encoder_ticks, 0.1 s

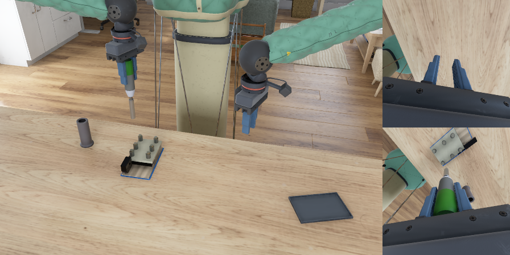R joints 81 42 -101 130 -107 81 19, 540 -85 272, 0 0 -100, 94 -34 0, 32. L joints 75 62 -103 122 69 -72 -45, 589 295 186, 0 0 -100, 94 -34 0, 26. Torso joints 855. Base. Camera 1413 334 721, -81 -21 -55, -24 97 0
2965,2529,903,3524,830,2975,2266,32,2906,2754,875,3441,2834,1226,1532,26,855,0,0,2048

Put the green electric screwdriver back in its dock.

2979,2604,906,3541,847,2968,2206,0,2908,2755,876,3442,2836,1224,1531,26,852,0,0,2048
